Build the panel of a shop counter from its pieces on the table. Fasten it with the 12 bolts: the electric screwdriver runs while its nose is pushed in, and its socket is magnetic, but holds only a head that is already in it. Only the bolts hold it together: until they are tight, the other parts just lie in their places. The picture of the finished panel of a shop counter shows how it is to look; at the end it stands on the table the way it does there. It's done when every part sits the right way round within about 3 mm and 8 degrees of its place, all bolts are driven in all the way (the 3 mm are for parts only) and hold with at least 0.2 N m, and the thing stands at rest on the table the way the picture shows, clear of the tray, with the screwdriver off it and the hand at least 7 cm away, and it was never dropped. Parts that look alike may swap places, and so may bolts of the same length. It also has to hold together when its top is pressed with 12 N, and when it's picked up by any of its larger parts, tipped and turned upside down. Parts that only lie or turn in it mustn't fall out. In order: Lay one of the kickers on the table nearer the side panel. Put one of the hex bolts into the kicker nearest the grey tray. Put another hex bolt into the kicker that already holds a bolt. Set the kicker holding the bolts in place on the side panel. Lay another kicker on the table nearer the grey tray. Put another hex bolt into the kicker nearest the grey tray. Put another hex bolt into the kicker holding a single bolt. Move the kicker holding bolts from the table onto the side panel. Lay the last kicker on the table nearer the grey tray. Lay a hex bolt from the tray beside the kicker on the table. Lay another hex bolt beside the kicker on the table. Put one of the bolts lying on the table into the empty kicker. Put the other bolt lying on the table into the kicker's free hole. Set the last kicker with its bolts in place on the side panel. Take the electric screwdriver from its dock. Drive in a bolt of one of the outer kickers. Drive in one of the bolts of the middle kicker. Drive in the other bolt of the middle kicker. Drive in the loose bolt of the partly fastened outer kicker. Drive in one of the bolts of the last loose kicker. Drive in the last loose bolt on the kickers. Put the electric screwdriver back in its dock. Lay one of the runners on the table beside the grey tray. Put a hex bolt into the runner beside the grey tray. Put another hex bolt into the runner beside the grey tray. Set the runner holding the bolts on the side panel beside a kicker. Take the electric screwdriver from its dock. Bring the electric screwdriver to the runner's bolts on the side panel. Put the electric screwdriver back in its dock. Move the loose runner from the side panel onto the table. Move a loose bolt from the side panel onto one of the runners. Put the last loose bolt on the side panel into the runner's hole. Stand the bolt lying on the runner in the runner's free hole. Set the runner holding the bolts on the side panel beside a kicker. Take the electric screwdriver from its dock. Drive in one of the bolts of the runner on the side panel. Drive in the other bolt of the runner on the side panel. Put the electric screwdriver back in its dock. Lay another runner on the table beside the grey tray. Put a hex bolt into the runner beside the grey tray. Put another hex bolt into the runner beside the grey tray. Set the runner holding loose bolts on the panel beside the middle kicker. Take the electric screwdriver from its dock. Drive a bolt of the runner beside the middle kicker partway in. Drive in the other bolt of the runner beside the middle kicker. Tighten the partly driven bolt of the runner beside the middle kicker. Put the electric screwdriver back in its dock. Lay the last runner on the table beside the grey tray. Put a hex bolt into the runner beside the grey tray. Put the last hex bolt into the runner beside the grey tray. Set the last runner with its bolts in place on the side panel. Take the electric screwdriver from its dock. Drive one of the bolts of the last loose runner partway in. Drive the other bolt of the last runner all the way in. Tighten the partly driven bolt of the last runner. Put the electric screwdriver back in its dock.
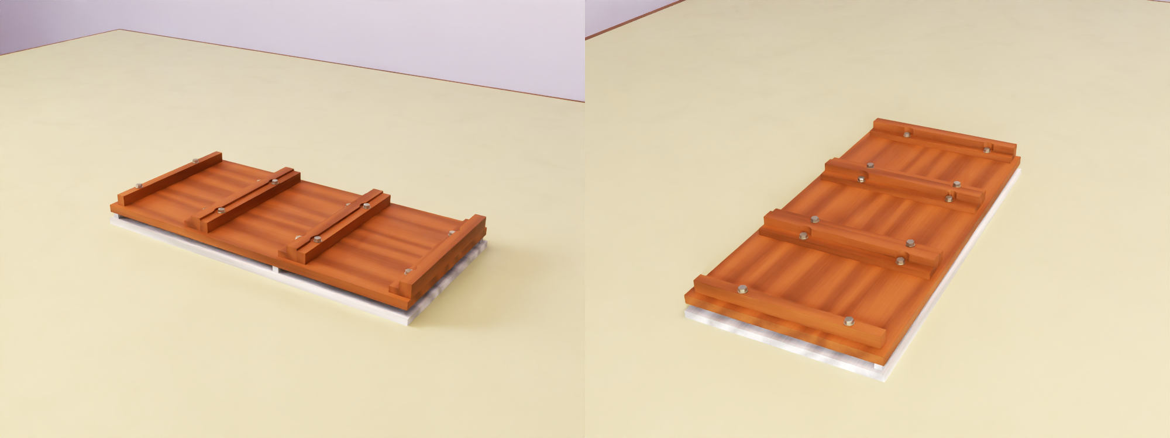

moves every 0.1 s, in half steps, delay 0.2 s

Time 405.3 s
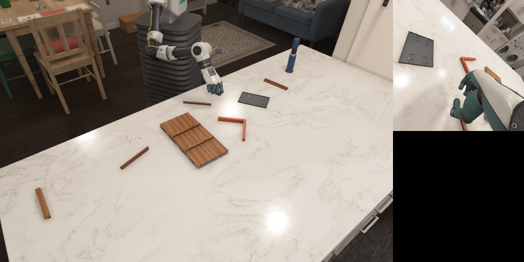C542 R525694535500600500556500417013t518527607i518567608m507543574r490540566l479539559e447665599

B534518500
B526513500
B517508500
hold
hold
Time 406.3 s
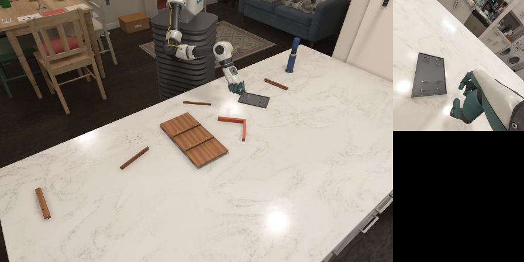C542 R545694536500600500556500417013t518527607i518567608m507543574r490540566l479539559e466665600

hold
hold
hold
hold
hold
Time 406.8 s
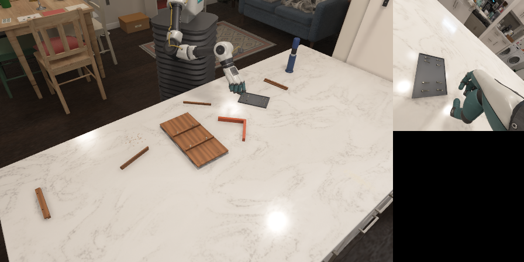C542 R546695536500600500556500417013t518527607i518567608m507543574r490540566l479539559e466665600

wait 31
Rt500501499i499498502
Rt500507493i498496510
Rt502513484i499486515
Rt503514478i500487513l499500500
Ri501486505
Rt501504490
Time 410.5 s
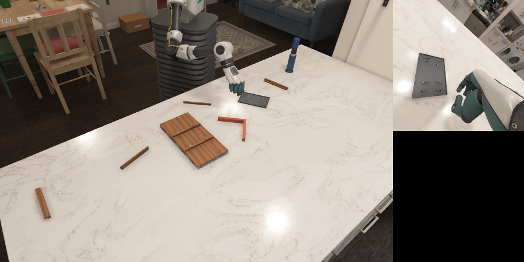C542 R546695536500600500556500417000t519540592i516557625m507543574r490540566l479539559e466665600

Rt501501495
Ri501496499
hold
Ri500499500
hold
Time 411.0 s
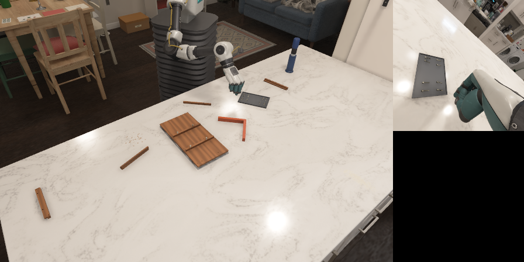C542 R546695536500600500556500417000t521544581i518548624m507543574r490540566l478539559e466665600

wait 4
R501496502
R508498498499500498500
R521498493496500495500
R542500485492500493500
R562502476490500489500
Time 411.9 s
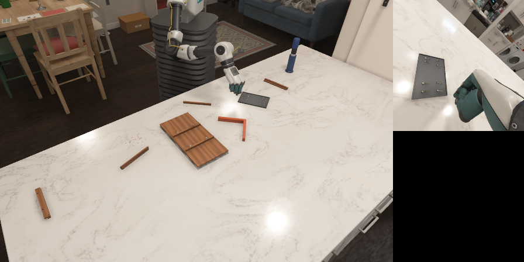C542 R548695536501600499556499417000t521544581i517548625m507543574r490540566l478539559e468666601

R581508466489502485500
R591512458485502483500
R589514459483502483500
R579516461484500485500
R560518472488500488500
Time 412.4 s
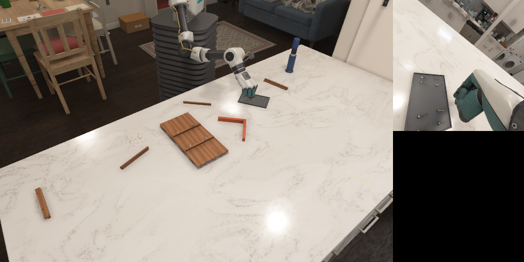C542 R567698526512599490554485417000t521544581i517548625m507543574r490540566l478539559e490668606

R540520481491500491500
R520522491495502494500
R508520498
R499516503
R496508502
